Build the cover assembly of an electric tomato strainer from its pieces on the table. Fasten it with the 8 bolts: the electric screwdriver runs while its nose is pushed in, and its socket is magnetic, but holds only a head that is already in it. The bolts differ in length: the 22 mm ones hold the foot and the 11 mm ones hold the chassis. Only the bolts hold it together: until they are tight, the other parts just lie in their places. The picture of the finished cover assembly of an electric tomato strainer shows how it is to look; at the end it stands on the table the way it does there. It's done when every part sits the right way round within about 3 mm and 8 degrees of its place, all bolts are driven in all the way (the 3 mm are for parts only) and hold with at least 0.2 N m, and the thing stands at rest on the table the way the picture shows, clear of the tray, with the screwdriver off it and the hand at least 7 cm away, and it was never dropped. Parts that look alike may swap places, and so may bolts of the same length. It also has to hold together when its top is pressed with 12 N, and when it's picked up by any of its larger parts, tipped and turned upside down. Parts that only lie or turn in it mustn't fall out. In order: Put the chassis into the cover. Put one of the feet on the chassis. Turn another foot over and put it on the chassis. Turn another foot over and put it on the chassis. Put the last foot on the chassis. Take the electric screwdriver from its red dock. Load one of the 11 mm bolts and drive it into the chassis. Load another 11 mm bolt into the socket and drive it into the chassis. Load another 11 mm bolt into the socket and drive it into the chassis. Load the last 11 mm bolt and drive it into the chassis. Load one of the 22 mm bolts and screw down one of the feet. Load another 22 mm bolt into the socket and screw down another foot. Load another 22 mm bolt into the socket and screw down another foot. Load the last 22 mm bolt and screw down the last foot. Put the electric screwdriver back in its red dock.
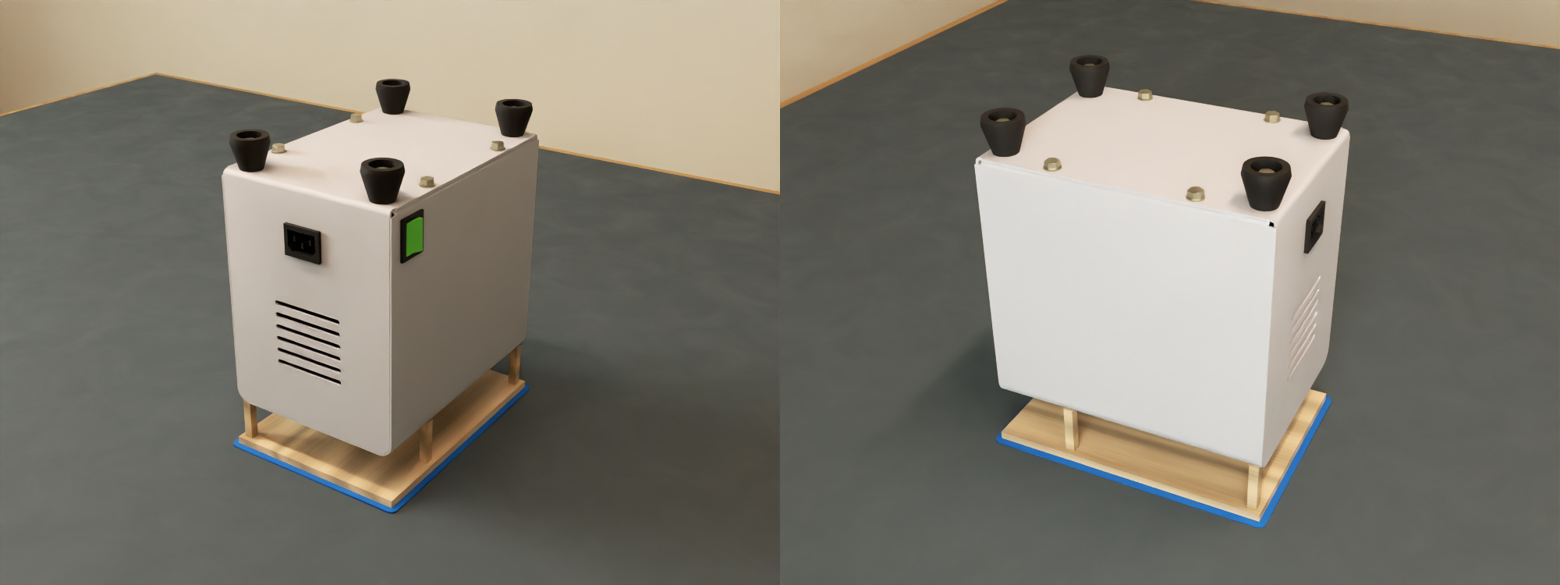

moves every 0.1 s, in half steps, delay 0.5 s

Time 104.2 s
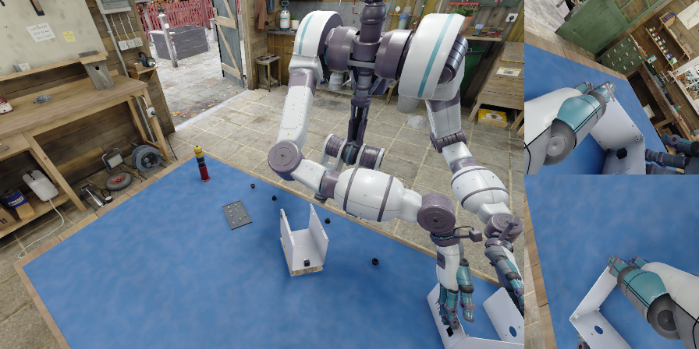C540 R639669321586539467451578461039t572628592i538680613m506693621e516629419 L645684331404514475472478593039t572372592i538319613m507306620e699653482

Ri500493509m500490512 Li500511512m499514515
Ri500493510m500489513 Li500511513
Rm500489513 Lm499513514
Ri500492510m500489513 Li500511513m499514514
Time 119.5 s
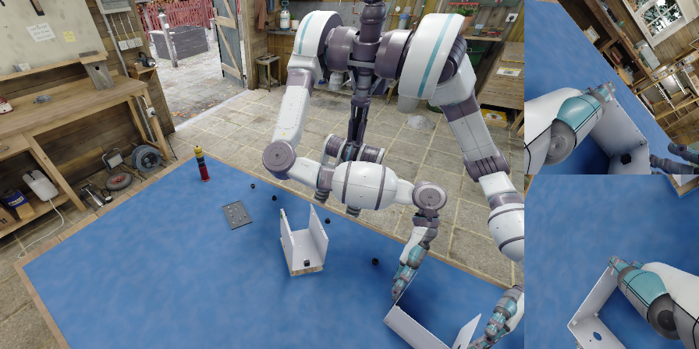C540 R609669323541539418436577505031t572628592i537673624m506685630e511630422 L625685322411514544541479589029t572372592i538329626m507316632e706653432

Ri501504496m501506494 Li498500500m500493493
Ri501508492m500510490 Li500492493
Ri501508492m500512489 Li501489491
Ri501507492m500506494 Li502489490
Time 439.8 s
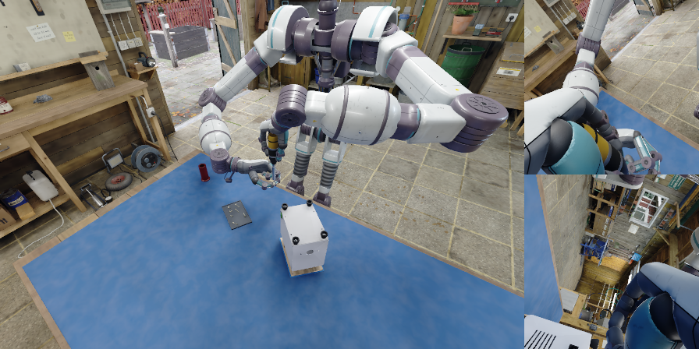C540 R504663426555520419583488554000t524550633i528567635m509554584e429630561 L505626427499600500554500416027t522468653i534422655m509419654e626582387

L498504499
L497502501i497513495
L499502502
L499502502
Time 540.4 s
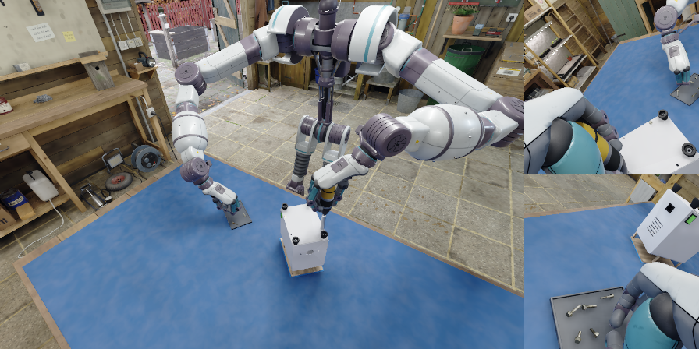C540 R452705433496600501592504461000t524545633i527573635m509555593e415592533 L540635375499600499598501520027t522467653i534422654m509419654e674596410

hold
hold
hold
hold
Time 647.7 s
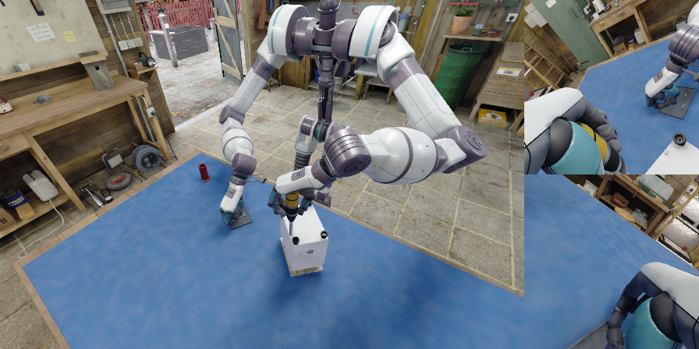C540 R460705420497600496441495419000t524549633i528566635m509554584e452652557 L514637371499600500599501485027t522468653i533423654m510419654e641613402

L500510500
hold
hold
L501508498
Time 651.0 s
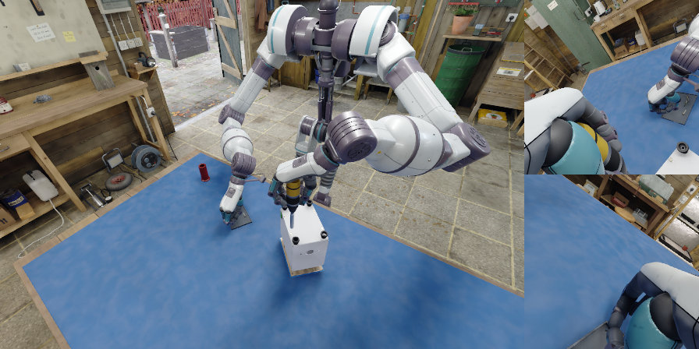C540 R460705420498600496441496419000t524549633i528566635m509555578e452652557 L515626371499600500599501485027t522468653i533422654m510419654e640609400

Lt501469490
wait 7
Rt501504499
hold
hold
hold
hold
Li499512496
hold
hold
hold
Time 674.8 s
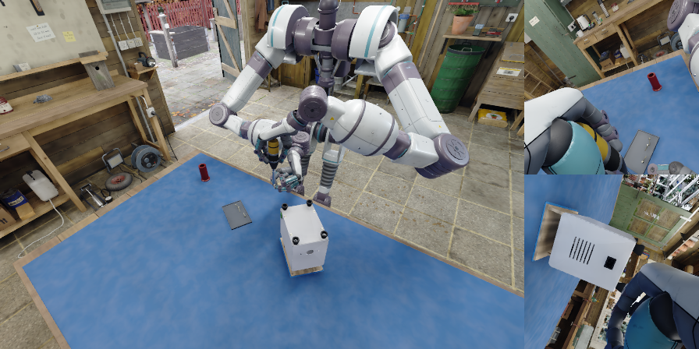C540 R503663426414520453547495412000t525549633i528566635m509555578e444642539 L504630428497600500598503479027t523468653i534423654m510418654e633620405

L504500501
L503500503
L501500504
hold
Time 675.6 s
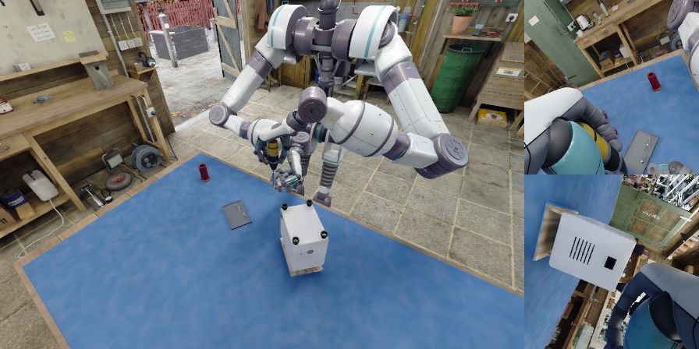C540 R503663426414520453547495412000t525549633i528566635m509555578e444642539 L504631427497600500598503479027t523468653i534423654m510418654e633621405

hold
hold
hold
hold
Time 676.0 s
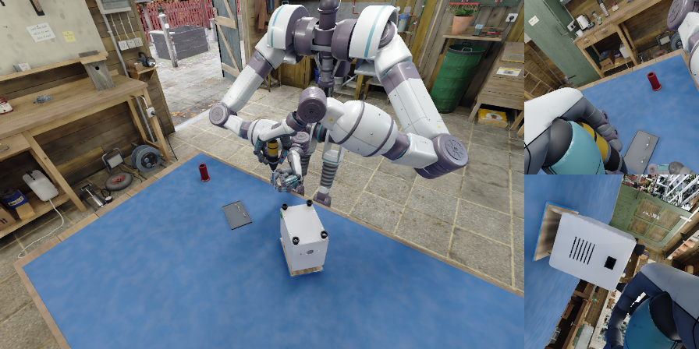C540 R503663426414520453547495412000t526549633i528566635m509555578e444642539 L504631427497600500598503479027t523468653i534423654m510418654e633621405

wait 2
Rt499503499
R502504501i500495497
R502510501t499502499i500496497
R502516501
R499520502m500500501
R499522502i501496498 L500496500
R499522502i501497498m500500502
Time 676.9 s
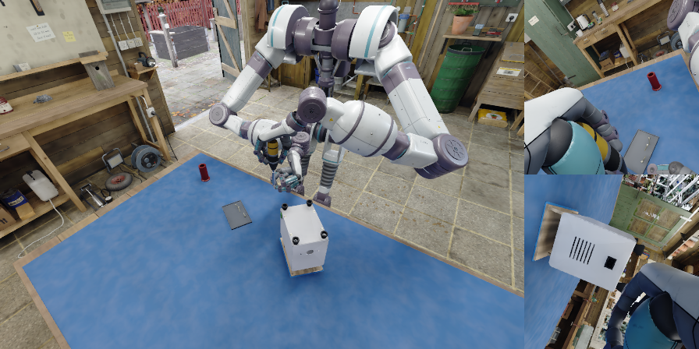C540 R503663426414520453547495412000t525549633i528566635m509555578e444642539 L504631427498600500598503479027t523468653i534423654m510418654e633621405

R500516500
Rt500502499i500499500
Rm500500501
R500500500
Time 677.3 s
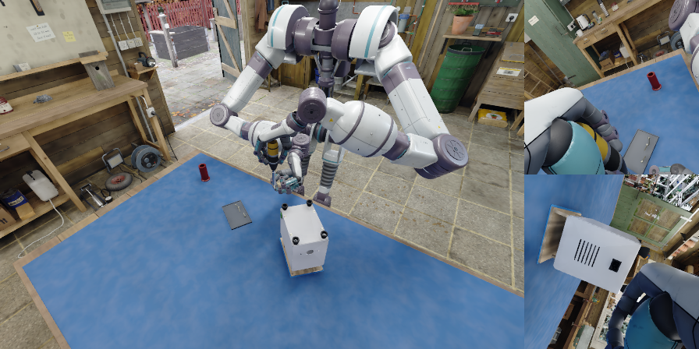C540 R503667426414520453547495412000t524549633i528566635m509555579e445643540 L504632427498600500598503479027t523468653i534423654m510418654e633621405

hold
Rt500502499
Rm500500501
hold
hold
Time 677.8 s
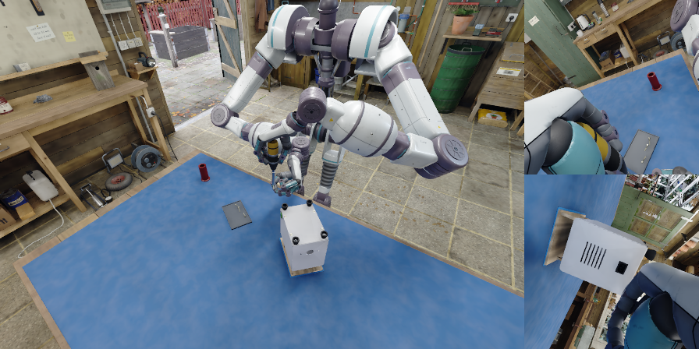C540 R503669426414520453547495412000t524550633i528564634m509555581e446644541 L504631427497600500598503479027t523468653i534423654m510418654e633621405

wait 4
Li497511497
hold
hold
Lt501470490i498512496
hold
hold
Li498511496
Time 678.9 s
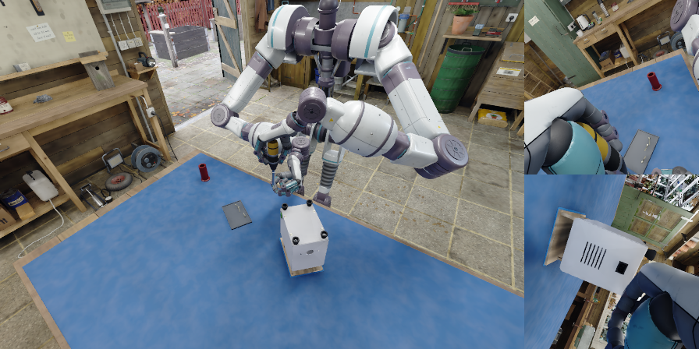C540 R503669426414520453547495412000t524550633i528564634m509555582e446644541 L504631427497600500598503479027t523467653i534422655m510418654e633621405

hold
hold
Lt501469490i498512496
Lt501468489m498519492
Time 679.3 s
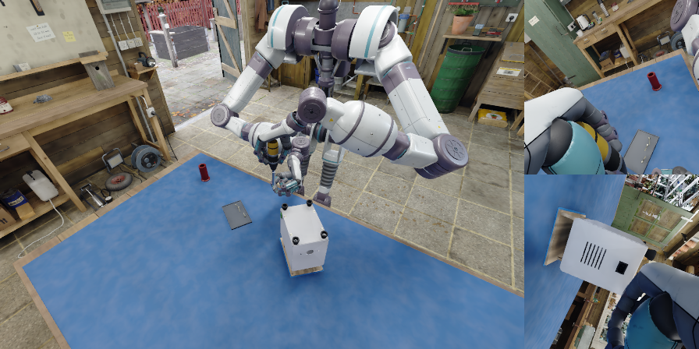C540 R503669426414520453547495412000t524550633i528564634m509555582e446644541 L504631427497600500598503479027t523468653i534422655m510418654e633621405

hold
hold
hold
Lt501468489i498513496
hold
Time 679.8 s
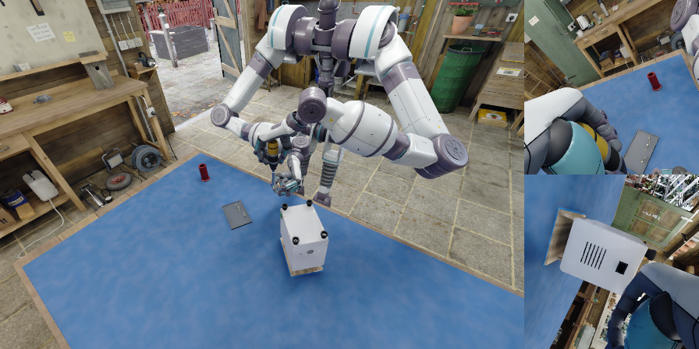C540 R503669426414520453547495412000t524550633i528564634m509555582e446644541 L504631427497600500598503479027t523468653i533422654m510418654e633621405

hold
hold
hold
hold
hold
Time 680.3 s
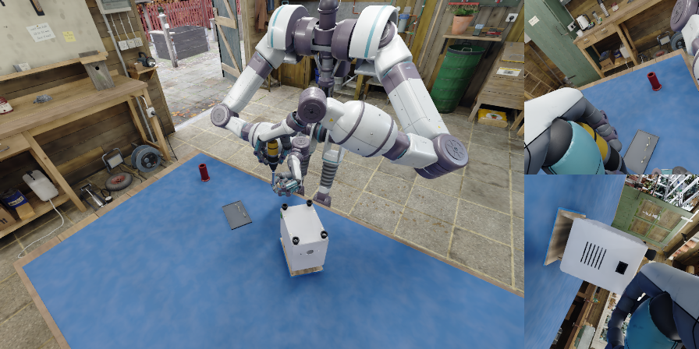C540 R503669426414520453547495412000t524550633i528564634m509555582e446644541 L504631427497600500598503479027t523467653i533422654m508419654e633621405

hold
Lt500468489
hold
hold
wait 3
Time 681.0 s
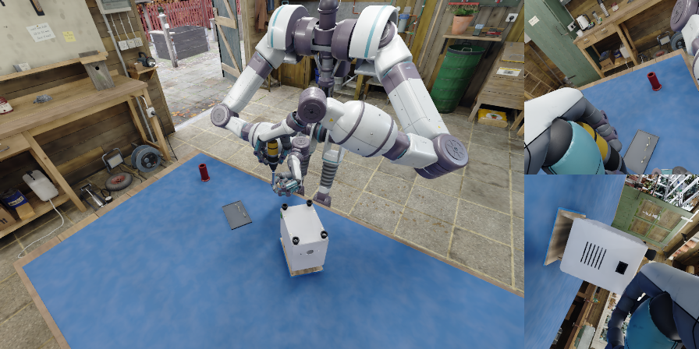C540 R503669426414520453547495412000t524550633i528564634m509555582e446644541 L504631427497600500598503479027t523467653i533422654m508419654e633621405

hold
hold
hold
hold
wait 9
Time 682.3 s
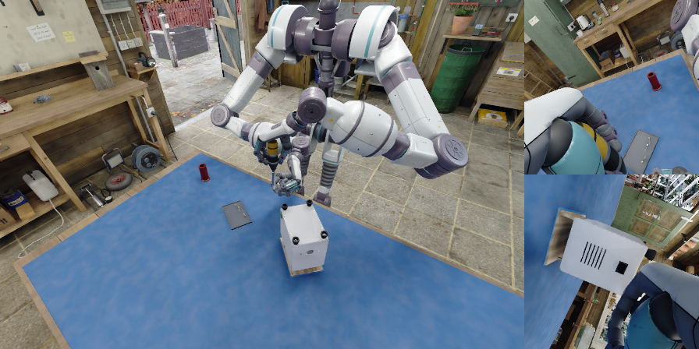C540 R503669426414520453547495412000t524550633i528564634m509555582e446644541 L504631427497600500598503479027t522467653i533422654m508418654e633621405

hold
hold
hold
hold
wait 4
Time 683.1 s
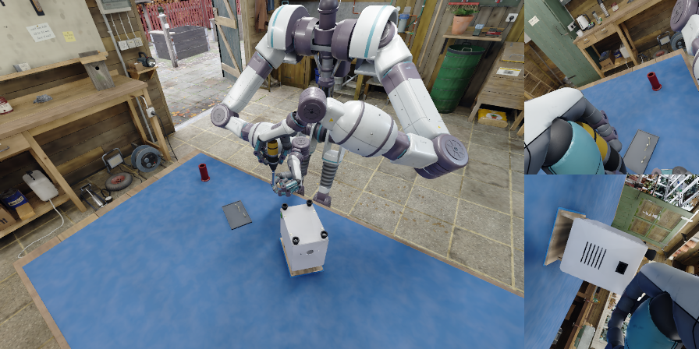C540 R503669426414520453547495412000t524550633i528564634m509555582e446644541 L504631427497600500598503479027t522467653i533422654m508418654e633621405

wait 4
R503502503 L501494498
R514508515499504496500t501500500i499502500m500499504e511510499 L501482496
R518514522499508489500t500497501i499506501m500499508 L504472487500498500500
R501516517498514480500t500495501i499507501m500498507 L509470471500494500500
R479516512498520474500m500498505 L512470456500490500500
R467516511498522472500t500497500m500500503 L513470445500488500500
R463518510498522472500i500501500m500500503 L515472440500488500500
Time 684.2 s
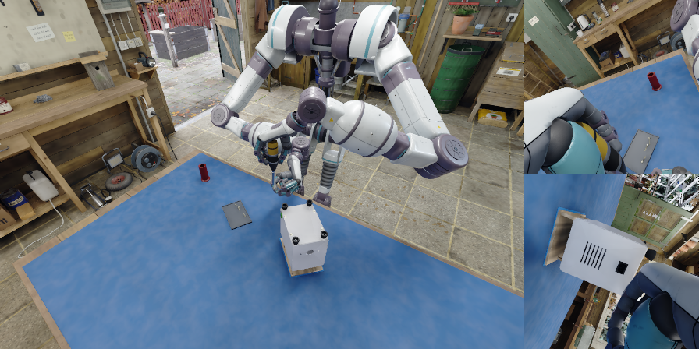C540 R503670426414520453547495412000t524550633i528564634m509555582e446644541 L504631427497600500598503479027t522467653i533422654m508418654e633621405

R463516510496522472500m500501502e504506522 L517472440500488500500t500469490
R467516511496520472500 L517472440500488500500
R469514511496520472500 L517474438500486500500
R469518513499522470500 L517486445500488500500i498512496
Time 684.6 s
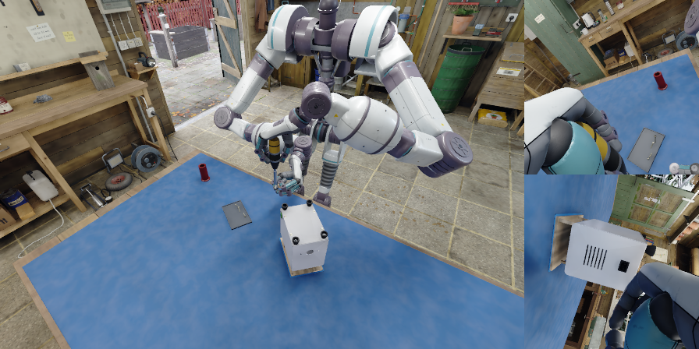C540 R503674430413533463535487407000t524545633i527571635m509553590e450649545 L506625420497600500599503485027t522467653i533422654m508418654e635616403

R463514510497522470500 L513504460498492499500t501469490m500519492
R462514509496522472500 L508520475498494499500t502470490i499511497
R462516509496522472500e498504520 L504528489
R462516509498522472500 L501520496
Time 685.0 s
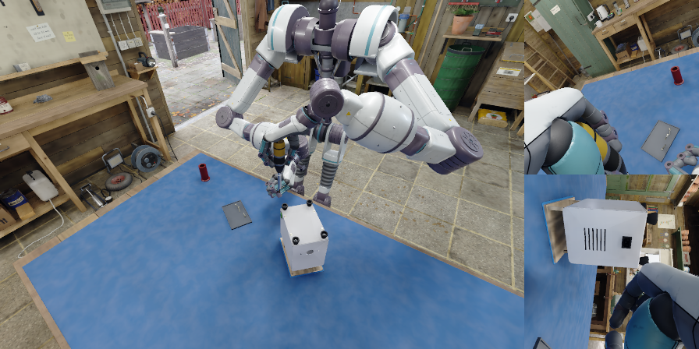C540 R495678433417551475516479404000t524545633i527572635m509554592e451650550 L509619407497600501600503494027t521467653i533423654m508418654e640611401

R461516511498522472500 L500510500t502471491m500518492
R460516513497522470500 Li498510496
R462518513497522470500 Lt502472492i498509497
R462516513496522472500 Lt502473492m499518493
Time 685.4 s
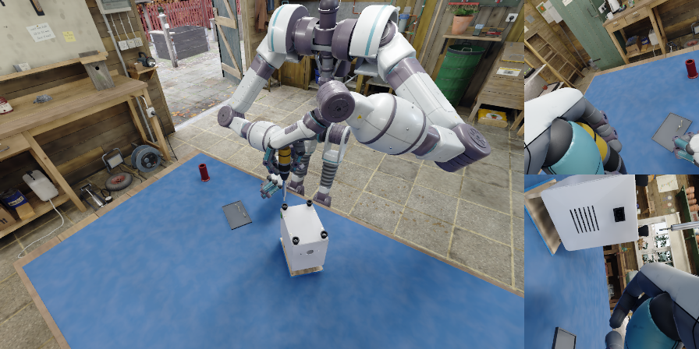C540 R487683436427568487495476403000t524545633i527572635m509554592e451652555 L511621399497600500600503500027t520468653i534423654m508418654e643612402

R461516511496522472500e495498524 Lt502472491
R460516508496522472500
R459516510496520472500 L500498500t502471491
R460518513499520470500 Lt503470491i498510497m498519492
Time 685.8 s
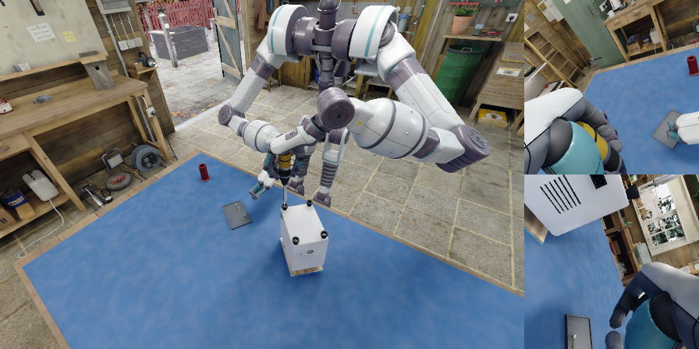C540 R480687439443582496474478406000t524545633i527572635m509554592e451652561 L511624399497600500600503500027t520468653i534423654m510418654e643612403

R459518510499522470500
R459518510496522472500
R460520513496522472500e496494526 Lt502470490i498511496
R460520513496522472500
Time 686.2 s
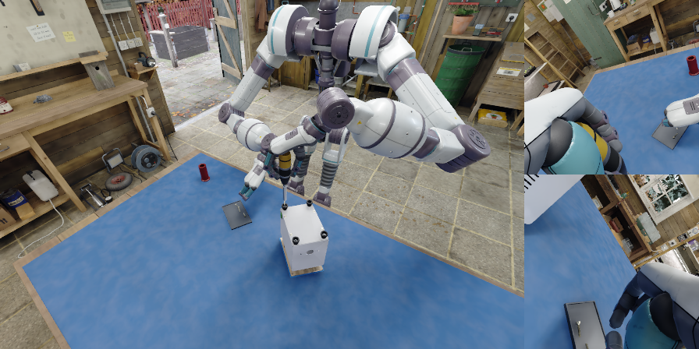C540 R473690441459591501457482412000t524545633i527572635m509554592e451652565 L511624399497600500600503500027t521468653i534423654m510418655e643612403

R463522510496520474500
R472532508499516477500 Lt502469490
R485536500500510485500 Li498512496m499519491
R499534496
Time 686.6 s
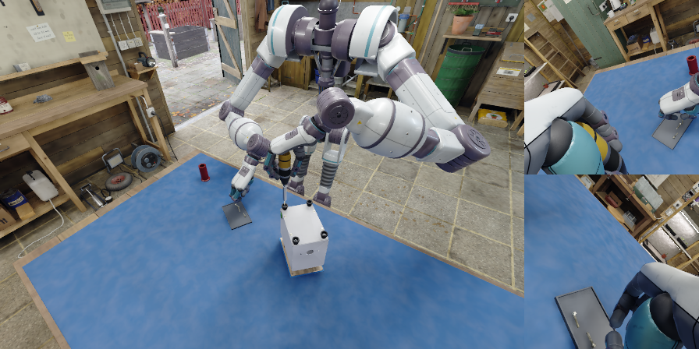C540 R464696444484599505439494421000t524545633i527572635m509554592e450652572 L511624399497600500600503500027t521468653i534423655m509418655e643612403

R503520497498502499500
Lt503468489m500519492
R500498500 Lt503467489
hold
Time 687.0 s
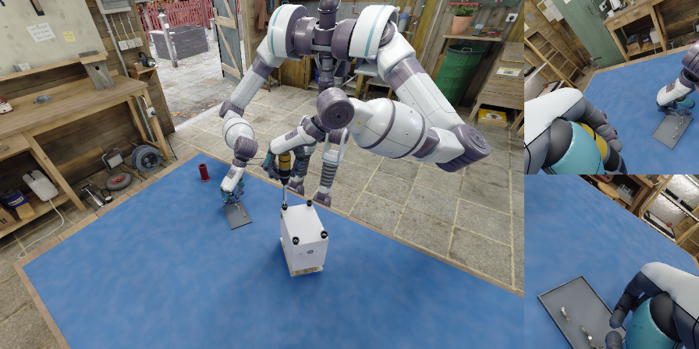C540 R458700445501600504429504430000t524545633i527572635m509554592e451652575 L511624399497600500600503500027t521467653i534423654m509418655e643612403

Lt502467489
hold
Lt501468489
hold
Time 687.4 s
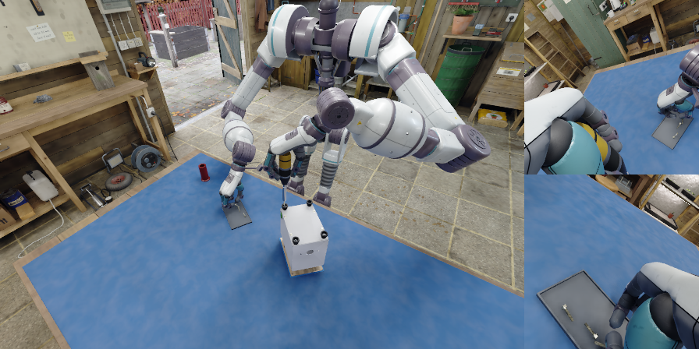C540 R458705445504600503427506431000t524545633i527572635m509554592e452653575 L511624399497600500600503500027t522468653i534423654m508419654e643612403

hold
hold
hold
hold
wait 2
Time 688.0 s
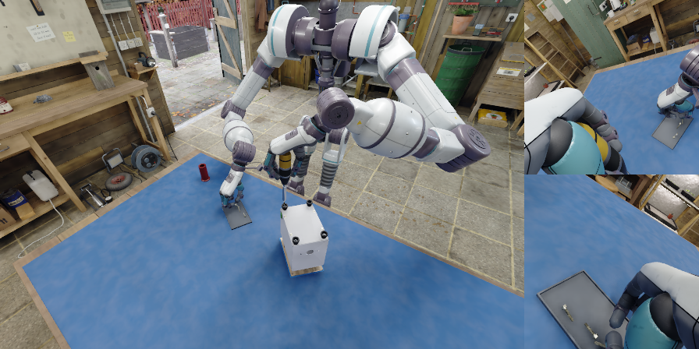C540 R458705445504600503427505431000t524545633i527572635m509554592e452653575 L511624399497600500600503500027t522468653i534423654m509419654e643612403

hold
Lm499518492
hold
hold
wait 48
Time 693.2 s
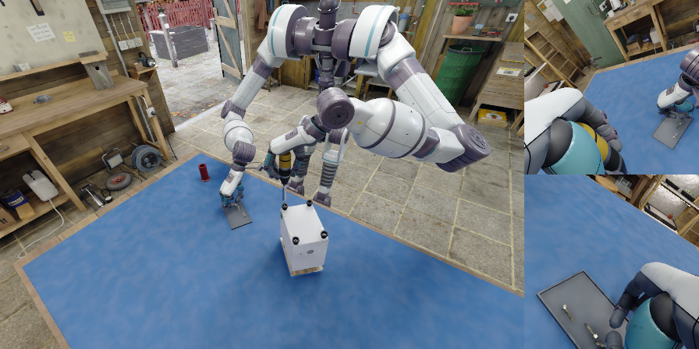C540 R458705445504600503427505431000t524545633i527572635m509554592e452653575 L511624399497600500600503500027t522468653i534423654m509419654e643612403

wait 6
L502502501
L504506501
L506508502
L504506501
L502504501
L500504500
L500504500
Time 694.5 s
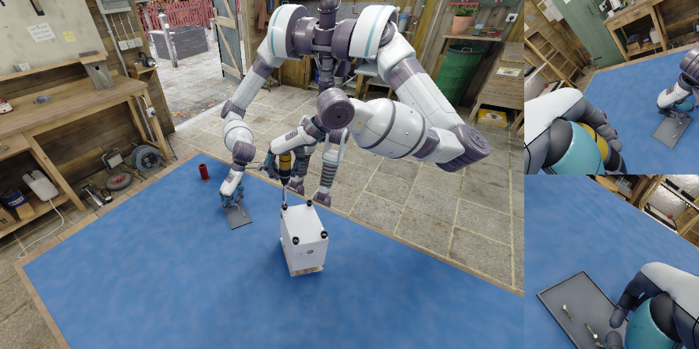C540 R458705445504600503427505431000t524545633i527572635m509554592e452653575 L512624399497600500600503500027t522468653i534423654m509419654e644612403

L500504500
L503504499
L503504499
L500502500
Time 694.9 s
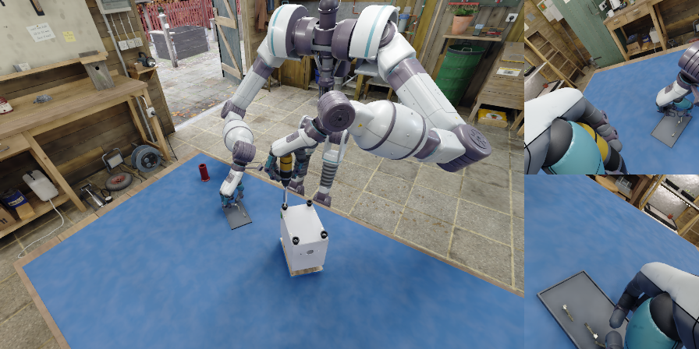C540 R458705445504600503427505431000t524545633i527572635m509554592e452653575 L512626399497600500600503500027t522468653i534423654m509419654e645613404

L500502500
L500502500
L501502498
L499502497
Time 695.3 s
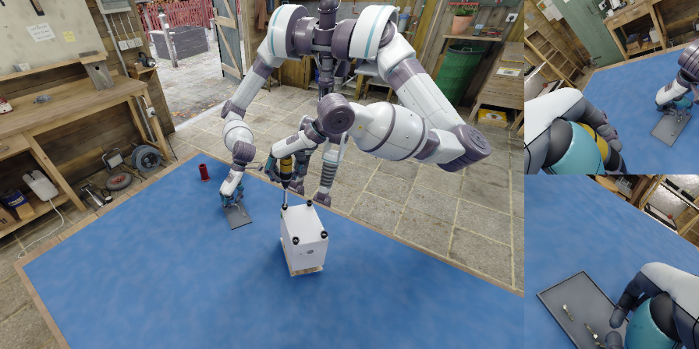C540 R458705445504600503427505431000t524545633i527572635m509554592e452653575 L512628399497600500600503500027t522468653i534423654m509419654e645613404

L498504499
L500504500
L500502500
L500502500
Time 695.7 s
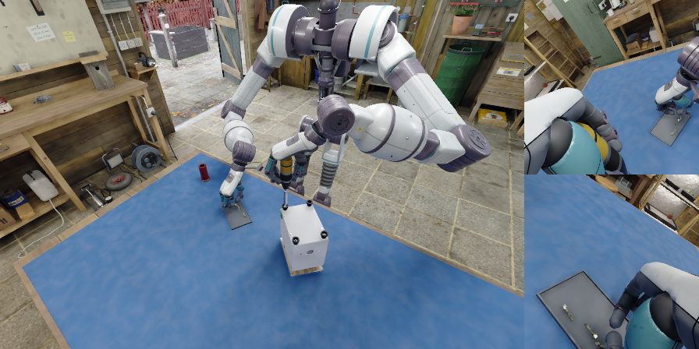C540 R458705445504600503427505431000t524545633i527572635m509554592e452653575 L512629398497600500600503500027t522468653i534423654m509419654e646614404

L499504502i498511496
L500504500
L500498500
hold
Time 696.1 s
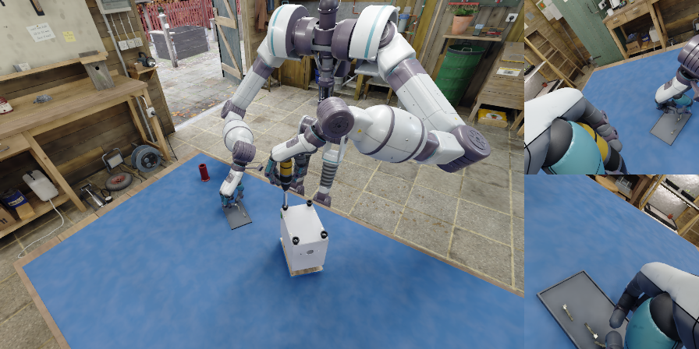C540 R458705445504600503427505431000t524545633i527572635m509554592e452653575 L512630398497600500600503500027t522468653i534423654m509419654e646614405

Lt501468489i498512497
hold
hold
Li498512496
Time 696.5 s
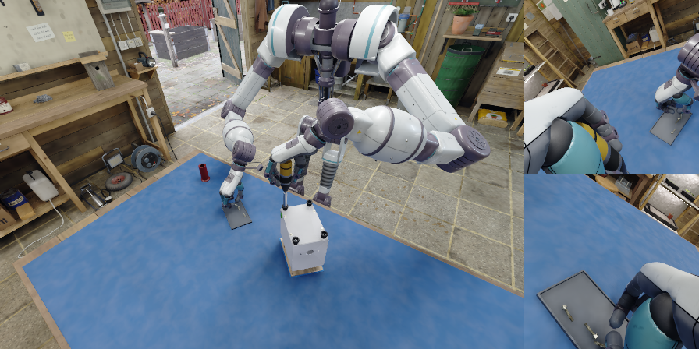C540 R458705445504600503427505431000t524545633i527572635m509554592e452653575 L512631398497600500600503500027t522467653i534422654m509418654e646614405

hold
Lt501469490m499518493
hold
Li498511497
Lt501470490
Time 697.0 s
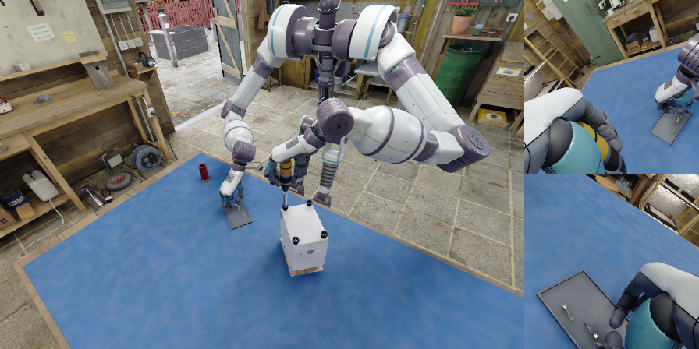C540 R458705445504600503427505431000t524545633i527572635m509554592e452653575 L512631398497600500600503500027t522467653i534423655m509418654e646614405

Li498510497
Lt501471491m499517493
hold
Lt501472491
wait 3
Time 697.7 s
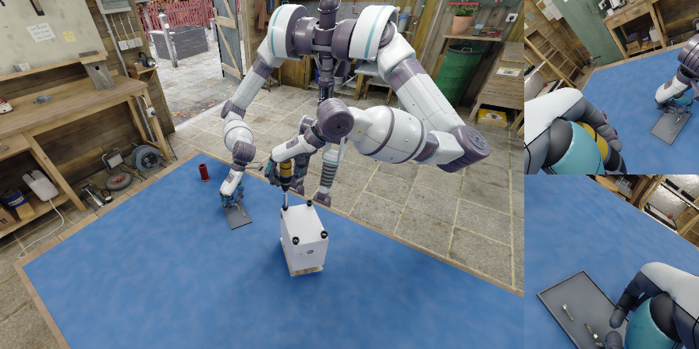C540 R458705445504600503427505431000t524545633i527572635m509554592e452653575 L512631398497600500600503500027t522467653i534422655m509418654e646614405

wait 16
L499498502
L497498501
L497498501t500472491
hold
L500498500
L501498498
L503498499
L502498501
